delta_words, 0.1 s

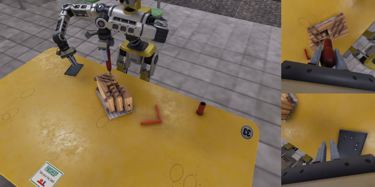R -494 908 1156, 37 91 -21, -93 36 -8, 12. L -187 649 896, -2 100 0, 14 0 99, 34. Base. Camera 1008, 0 73 68, 100 0 0

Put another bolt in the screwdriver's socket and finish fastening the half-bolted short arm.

R left 27 down 9 away 6 tipaway 8 cw 10 tipleft 7 close 2 L right 17 down 4 near 28 tipaway 0 close 34 B500500500
